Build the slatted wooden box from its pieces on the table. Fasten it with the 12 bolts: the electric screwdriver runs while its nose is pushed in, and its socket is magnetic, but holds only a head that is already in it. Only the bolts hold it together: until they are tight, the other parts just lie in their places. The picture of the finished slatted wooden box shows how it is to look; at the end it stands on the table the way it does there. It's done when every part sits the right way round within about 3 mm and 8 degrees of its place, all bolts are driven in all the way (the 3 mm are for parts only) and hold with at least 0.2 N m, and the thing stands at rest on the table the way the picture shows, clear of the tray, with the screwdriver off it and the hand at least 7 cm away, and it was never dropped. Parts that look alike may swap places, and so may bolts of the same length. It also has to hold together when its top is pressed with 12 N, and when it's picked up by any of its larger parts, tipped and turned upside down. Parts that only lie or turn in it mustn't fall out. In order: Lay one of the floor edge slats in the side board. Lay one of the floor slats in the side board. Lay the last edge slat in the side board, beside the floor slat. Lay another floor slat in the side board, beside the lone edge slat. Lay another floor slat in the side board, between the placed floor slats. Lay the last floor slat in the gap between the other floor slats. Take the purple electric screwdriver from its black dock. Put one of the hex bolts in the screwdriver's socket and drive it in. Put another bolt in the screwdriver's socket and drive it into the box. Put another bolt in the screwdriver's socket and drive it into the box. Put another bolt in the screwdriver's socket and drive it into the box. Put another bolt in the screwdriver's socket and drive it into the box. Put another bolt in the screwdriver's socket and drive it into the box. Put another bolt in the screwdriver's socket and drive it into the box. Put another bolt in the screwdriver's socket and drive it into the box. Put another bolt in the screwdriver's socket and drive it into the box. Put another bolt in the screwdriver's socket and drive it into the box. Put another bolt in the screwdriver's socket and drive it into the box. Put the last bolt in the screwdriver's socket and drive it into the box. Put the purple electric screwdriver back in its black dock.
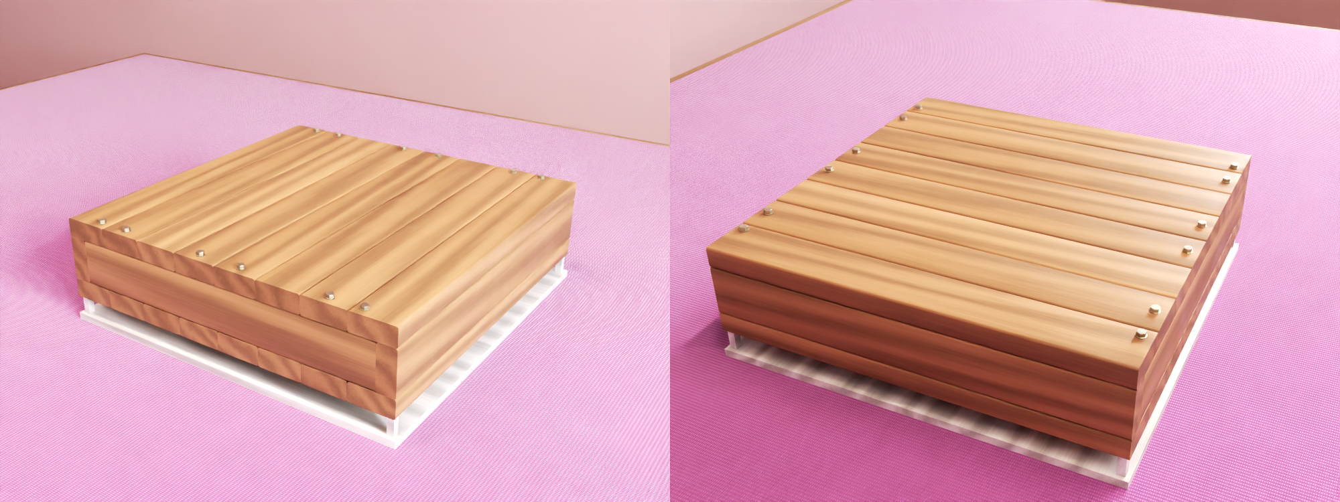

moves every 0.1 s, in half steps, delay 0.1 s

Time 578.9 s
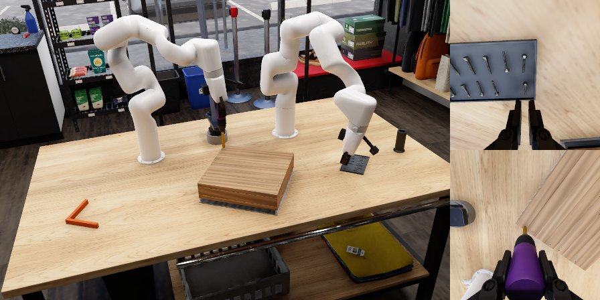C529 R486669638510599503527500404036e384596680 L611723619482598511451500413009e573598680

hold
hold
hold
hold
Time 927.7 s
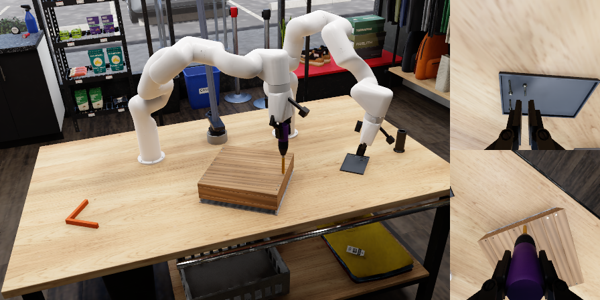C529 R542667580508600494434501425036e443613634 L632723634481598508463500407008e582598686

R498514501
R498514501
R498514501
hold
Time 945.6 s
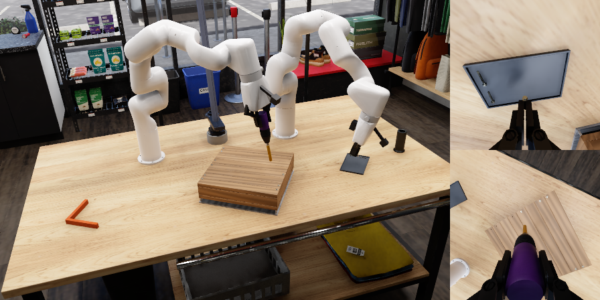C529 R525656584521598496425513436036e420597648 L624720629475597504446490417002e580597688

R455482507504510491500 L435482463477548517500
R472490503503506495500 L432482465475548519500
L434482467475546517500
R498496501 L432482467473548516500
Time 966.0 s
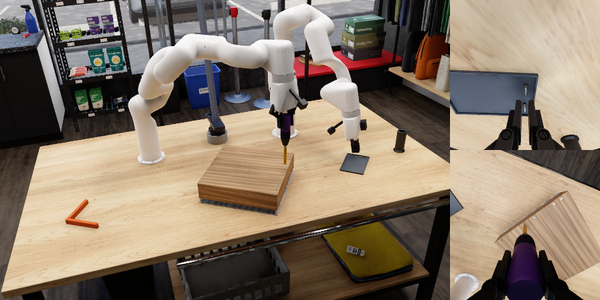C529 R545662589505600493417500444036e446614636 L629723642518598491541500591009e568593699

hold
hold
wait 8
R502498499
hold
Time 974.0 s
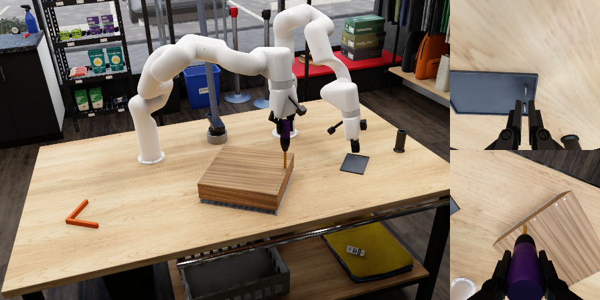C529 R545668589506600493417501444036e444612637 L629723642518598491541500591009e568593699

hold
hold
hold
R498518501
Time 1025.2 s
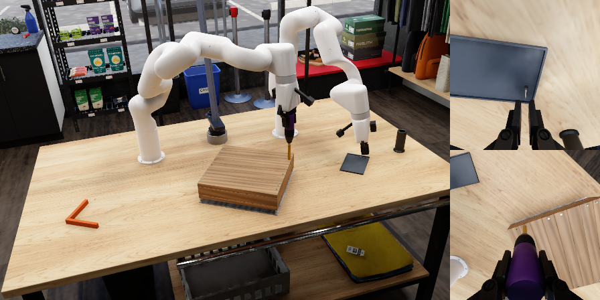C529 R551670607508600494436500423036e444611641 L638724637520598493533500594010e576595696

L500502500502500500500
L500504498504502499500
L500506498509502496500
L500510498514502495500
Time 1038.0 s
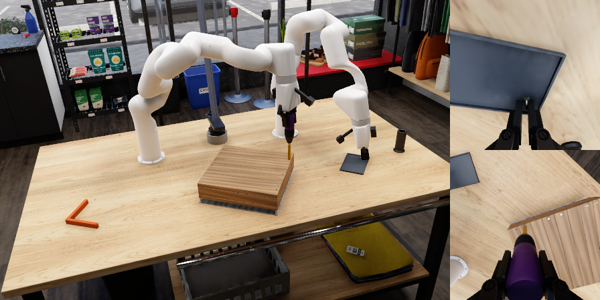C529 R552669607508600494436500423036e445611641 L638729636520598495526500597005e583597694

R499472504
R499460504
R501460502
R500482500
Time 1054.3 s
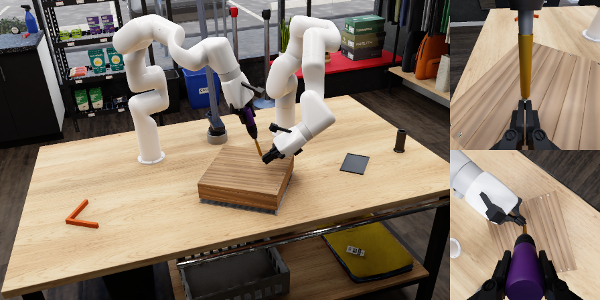C529 R512652585532595499442519421036e412594657 L527697588417554486483500599002e580600680

L500496500
L500498500
hold
L498498500
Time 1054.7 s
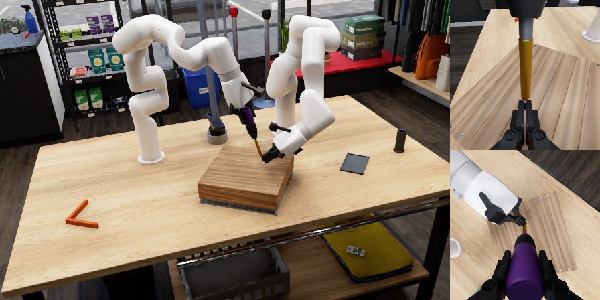C529 R512652585532595499442519421036e412594657 L527697588417554486483500599002e579600680

L498496500
L498496500
L500496500
L500496500
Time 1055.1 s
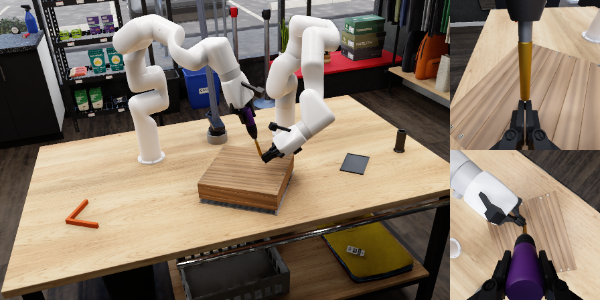C529 R512652585532595499442518421036e412594657 L527696588417554486483500599002e579599681

hold
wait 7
L500498500500500502500
hold
hold
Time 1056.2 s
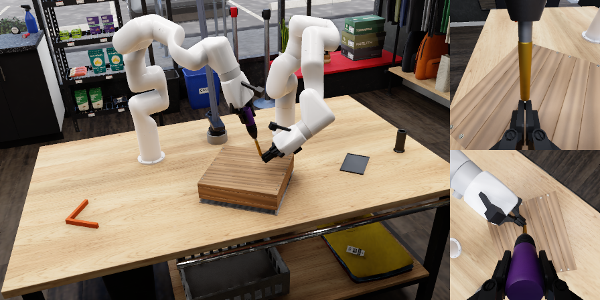C529 R511652585532595499442519421036e412594657 L527696588417554486483500599002e579599681

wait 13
R500500502502502500500
R500500502502508500500
R500500502504514501500 L500498500
R500500502506516501500
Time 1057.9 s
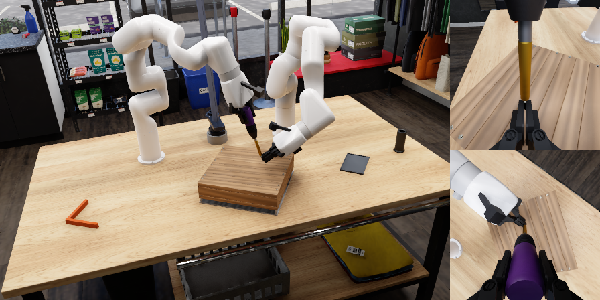C529 R511652586532595498440519422036e411594657 L527696588417553486484500599002e579599681

R500500502504508501500
R500500502498492500500
R498500501496480499500
R498500500496476499500
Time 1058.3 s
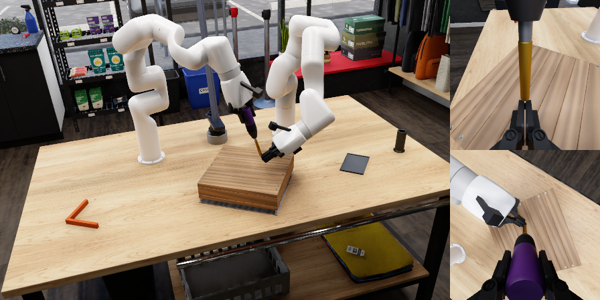C529 R511652586532595498437520425036e411593657 L527696588417553486484500599002e579599681

R498498500496476499500
R498498500496476501500
hold
R498496501500498500500
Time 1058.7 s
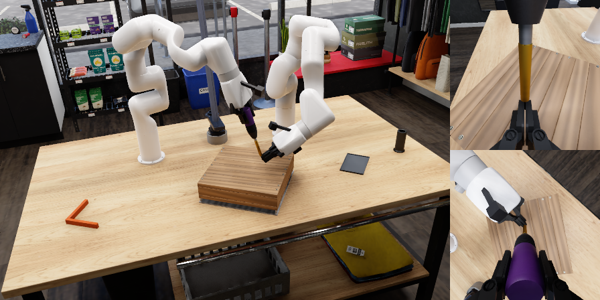C529 R511652586533594499450517415036e411593657 L527696588417553486484500599002e579599681

R500496502502504500500
R500496502
hold
hold
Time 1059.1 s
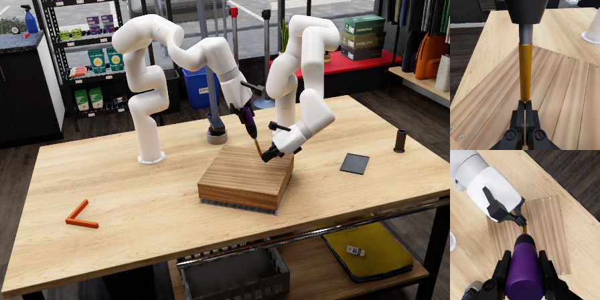C529 R511652586534594499450516415036e411593658 L527696588416553486484500599002e579599681

hold
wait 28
L500502500500500498514
L500502500500500498505
hold
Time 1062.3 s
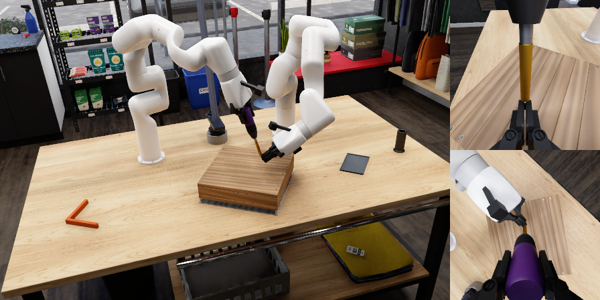C529 R511652586533594499450516415036e411593658 L527696588417554486484500599002e579599681

hold
L500498500
L512494503
L528490505
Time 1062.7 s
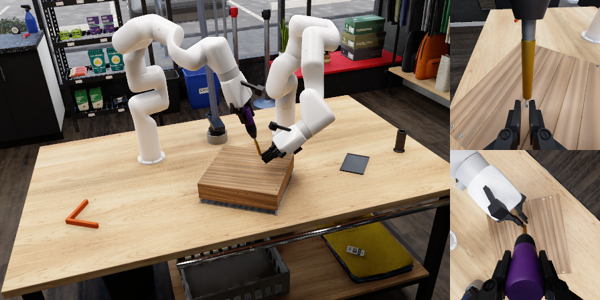C529 R511652586533594499451517415036e411593657 L527696588417554486484500599011e579599681

L540488506
L552486505
L571480505
R504498501 L587476507
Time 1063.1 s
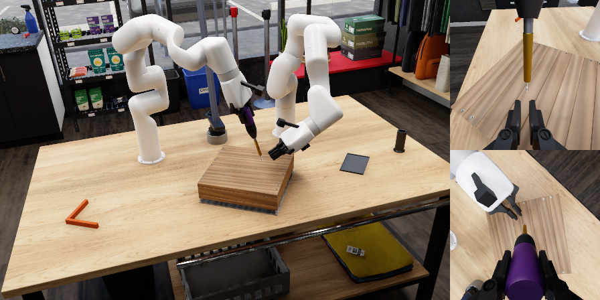C529 R511652586533594500451517415036e411593657 L536693589417554486483500599011e578598683

R513498507500500502500 L592474510
R526500519499500506500 L598474512
R544502531498500508500 L600474512
R560504540498500510500 L598476512
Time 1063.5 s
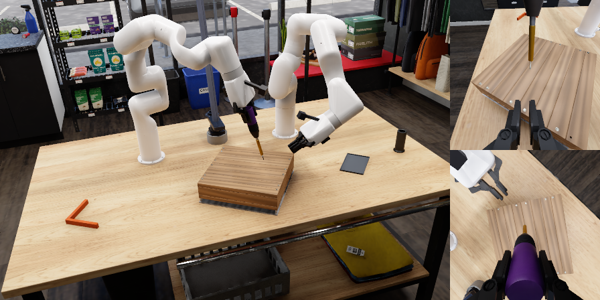C529 R513652587531595499450516415036e412594656 L553688591417554486483500599011e580598686

R571508546499500512500 L596476513
R580510553499500514500 L598476512
R586510560497500514500 L602474511
R588510561497500514500 L597478509e547518501
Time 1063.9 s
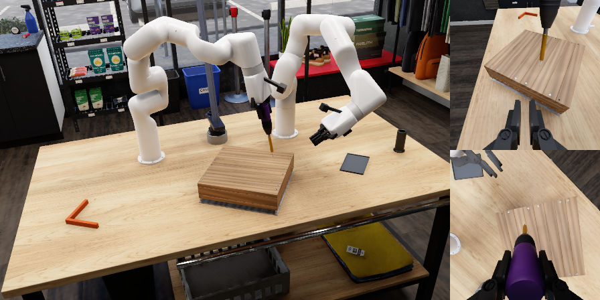C529 R530655599521598498449509415036e420596650 L576682593417554485483500599011e585599687

R587510555497500514500 L594478511
R586514552499500514500 L594478511
R573510545497500512500 L584478508
R558504533498500508500 L571480503
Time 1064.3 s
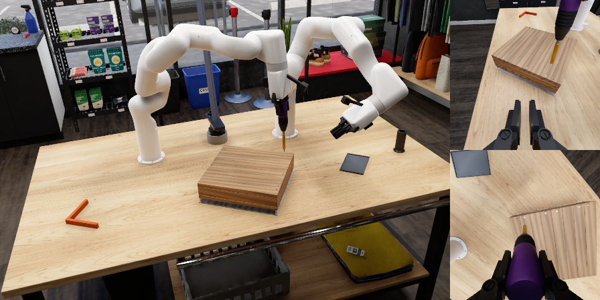C529 R545657609512599497448503415036e437605643 L593678596417554486483500599011e594603688

R535508519 L553486503
R515514508 L531490501
R504508501 L514496501
R501502502500500500500
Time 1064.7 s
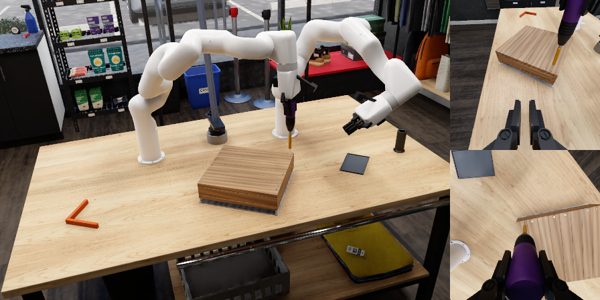C529 R553660614508600496448501415036e446612642 L605675596417554486483500599011e599606687

hold
hold
L500500500
hold
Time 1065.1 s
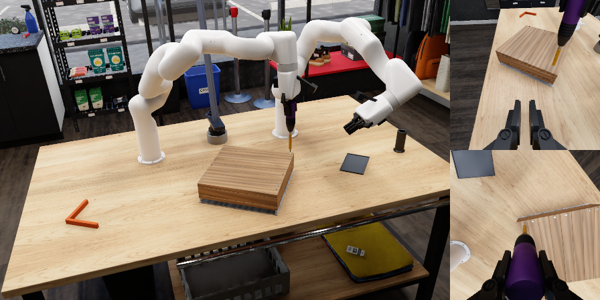C529 R554661614508600496448500415036e447612642 L606675596417554486483500599011e600606687

hold
hold
hold
hold
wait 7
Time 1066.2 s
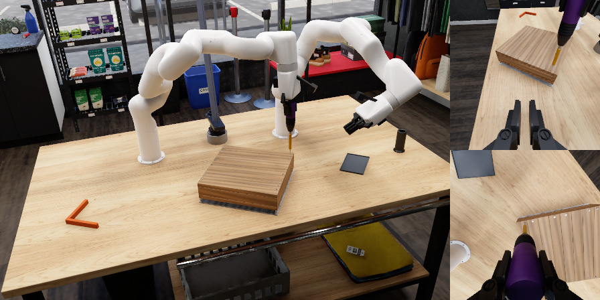C529 R553661614508600496448500415036e446612642 L606675596417554486483500599011e600606687

hold
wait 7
R500498498
R503502497
R503506495
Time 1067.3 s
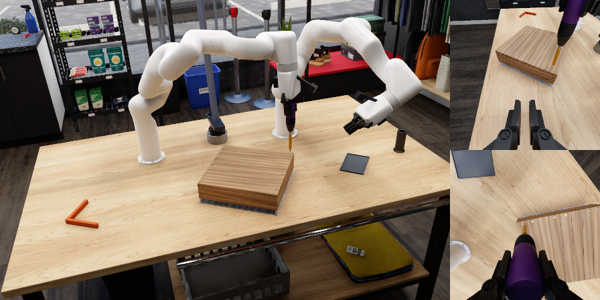C529 R553661614508600496448500415036e446612642 L606675596417554486483500599011e600606687

R503506497
R502502500
R500500500
hold
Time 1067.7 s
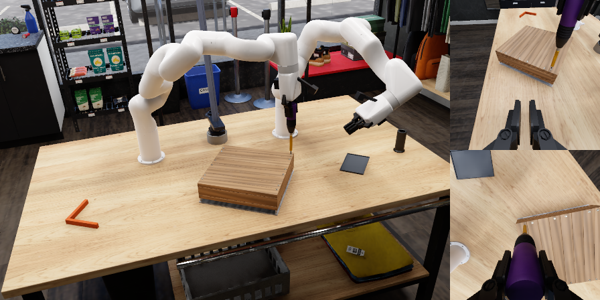C529 R554662613508600496448500415036e447613642 L606675596417554486483500599011e600606687

hold
hold
hold
hold
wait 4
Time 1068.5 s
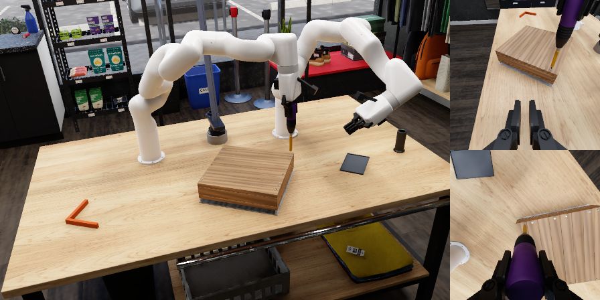C529 R554662613508600496448500415036e447612642 L606675596417554486483500599011e600606687

hold
hold
hold
hold
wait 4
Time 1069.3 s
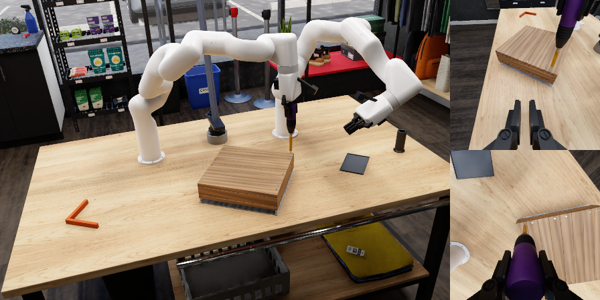C529 R554662613508600496448500415036e447612642 L606675596417554486483500599011e600606687

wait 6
R500498502
hold
R498498501
hold
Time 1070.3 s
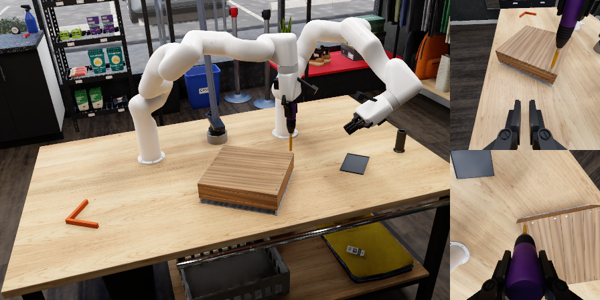C529 R554662613508600496448500415036e447612642 L606675596417554486483500599011e600606687

hold
hold
hold
hold
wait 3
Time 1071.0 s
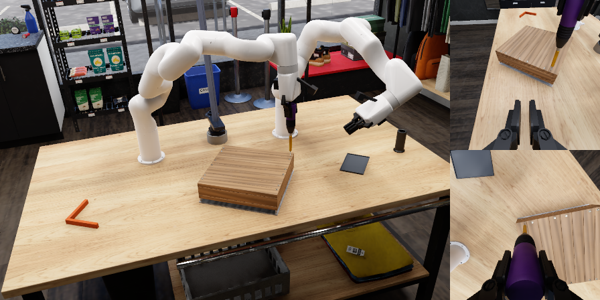C529 R554662613508600496448500415036e447612642 L606675596417554486483500599011e600606687

hold
hold
hold
hold
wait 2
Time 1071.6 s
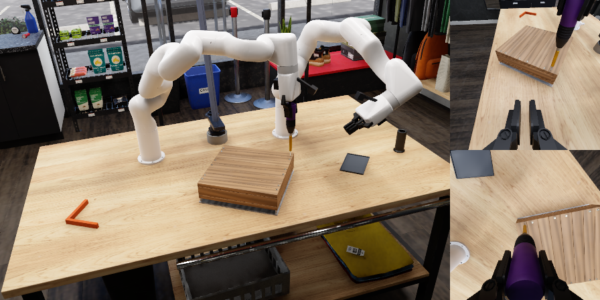C529 R554662613508600496448500415036e447612642 L606675596417554486483500599011e600606687

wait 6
R502498500
hold
hold
R500496502
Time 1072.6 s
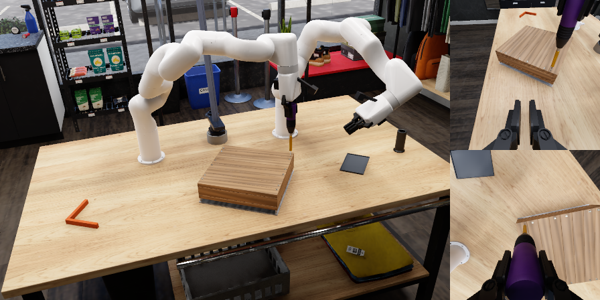C529 R554662613508600496448500415036e447612642 L606675596417554486483500599011e600606687

hold
hold
R500498500
hold
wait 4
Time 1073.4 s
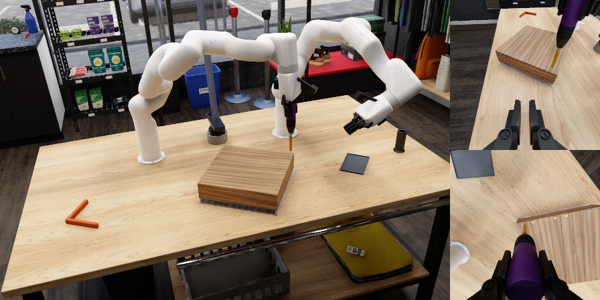C529 R554662613508600496448500415036e447612642 L606675596417554486483500599011e600606687

hold
hold
hold
hold
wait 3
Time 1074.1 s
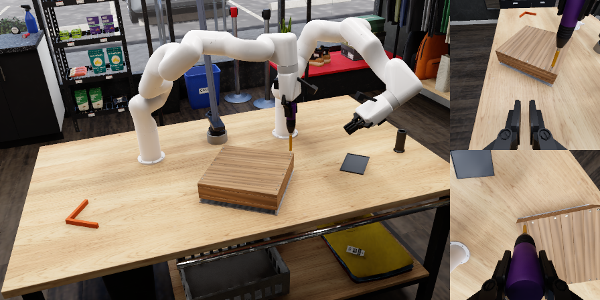C529 R554662613508600496448500415036e447612642 L606675596417554486483500599011e600606687

hold
hold
hold
hold
R500500498
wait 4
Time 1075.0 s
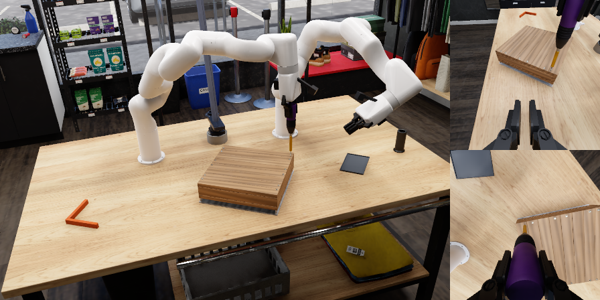C529 R554662613508600496448500415036e447612642 L606675596417554486483500599011e600606687

hold
hold
hold
hold
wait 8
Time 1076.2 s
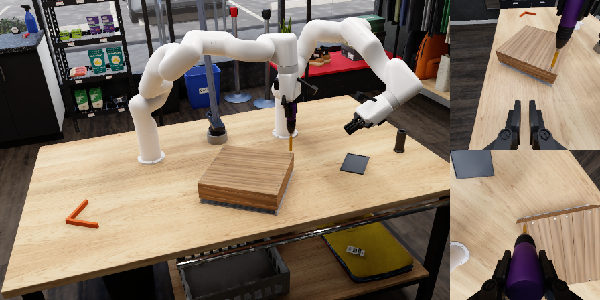C529 R554662613508600496448500415036e447612642 L606675596417554486483500599011e600606687

hold
hold
hold
hold
hold
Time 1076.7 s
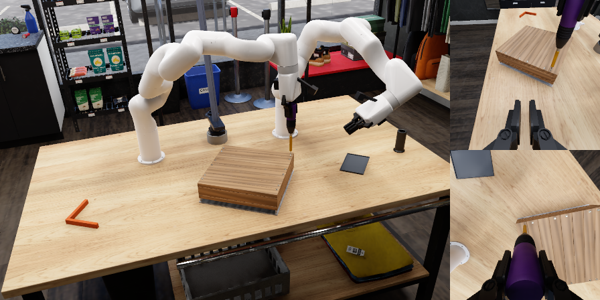C529 R554662613508600496448500415036e447612642 L606675596417554486483500599011e600606687

R500500500
R500504500
R500510500
R500510500
R500510500
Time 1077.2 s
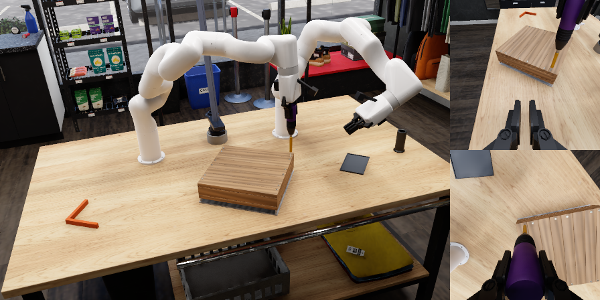C529 R554664613508600496448500415036e447612642 L606675596417554486483500599011e600606687

R500510500
R498512500
R498512500
R500508500
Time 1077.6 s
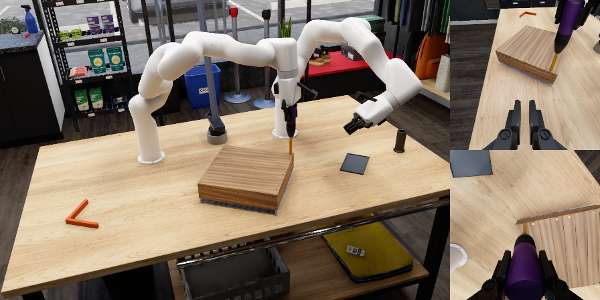C529 R554667613508600496448500415036e446612642 L606675596417554486483500599011e600606687

R500510502
R498514501
R496514501
R496512501
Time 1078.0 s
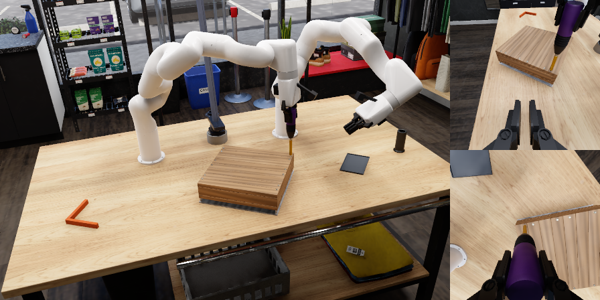C529 R554668613508600495448500415036e446611642 L606675596417554486483500599011e600606687

R496514501
R498516501
hold
hold
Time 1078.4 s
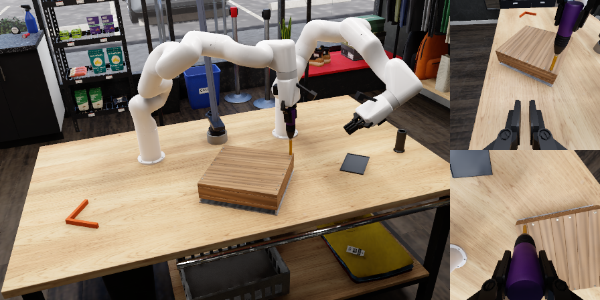C529 R554668613509600495448501415036e445611642 L606675596417554486483500599011e600606687

hold
hold
hold
R498514501
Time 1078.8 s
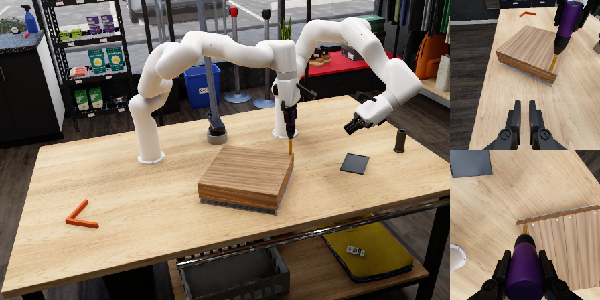C529 R554668613509600495448501415036e445611642 L606675596417554486483500599011e600606687

R498516501
hold
hold
R498516501
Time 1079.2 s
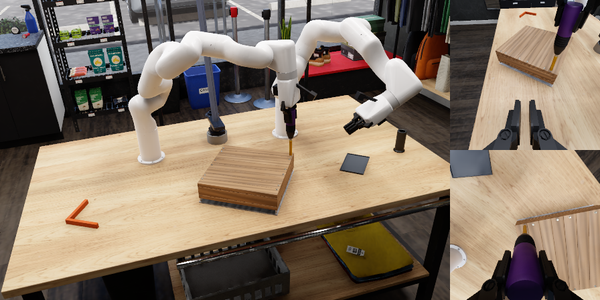C529 R554668613509600495448501415036e445611642 L606675596417554486483500599011e600606687

hold
R498516501
R498516500
hold
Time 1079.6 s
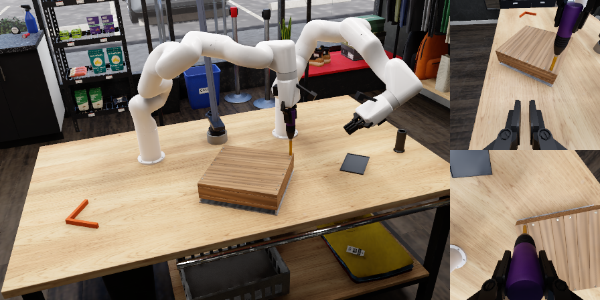C529 R554668613509600495448501415036e445611642 L606675596417554486483500599011e600606687

R498518501
hold
R498516501
hold
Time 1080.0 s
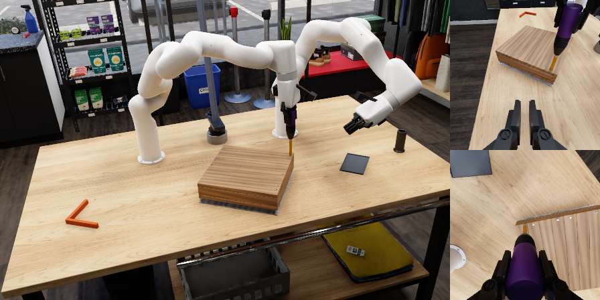C529 R554669613509600495448501415036e445611642 L606675596417554486483500599011e600606687

R498518501
hold
hold
hold
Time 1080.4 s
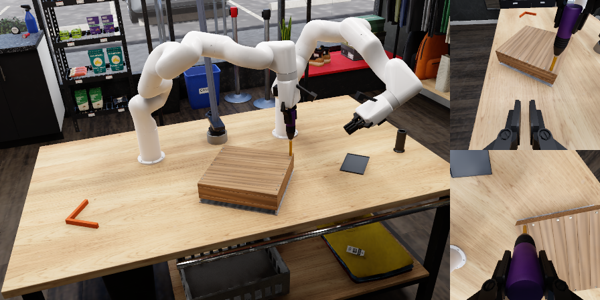C529 R554669613509600495448501415036e445611642 L606675596417554486483500599011e600606687

hold
hold
R498518501
hold
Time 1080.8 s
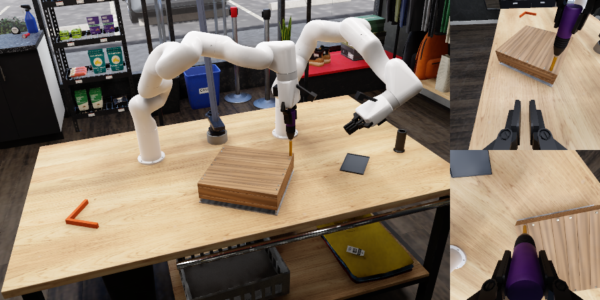C529 R554669613509600495448501415036e445611642 L606675596417554486483500599011e600606687

hold
hold
R498518501
hold
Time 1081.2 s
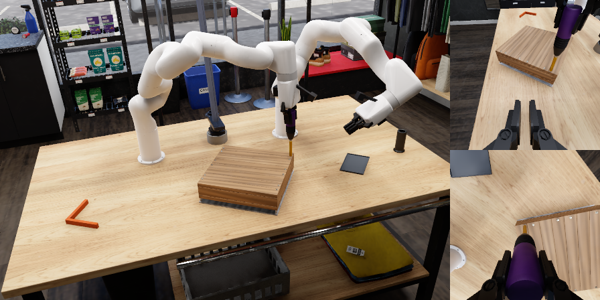C529 R554669613509600495448501415036e445611642 L606675596417554486483500599011e600606687

hold
hold
R498518501
hold
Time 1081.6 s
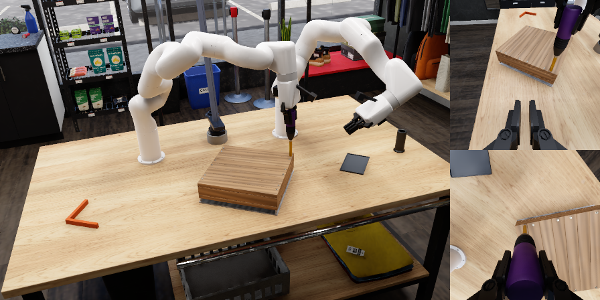C529 R554669613509600495448501415036e445611642 L606675596417554486483500599011e600606687

hold
hold
R498518501
hold
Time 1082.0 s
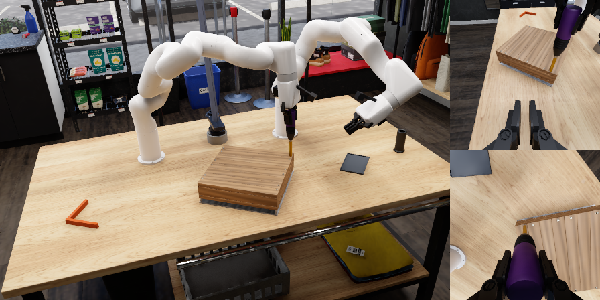C529 R554670613509600495448501415036e445611642 L606675596417554486483500599011e600606687

hold
hold
R496518499
hold
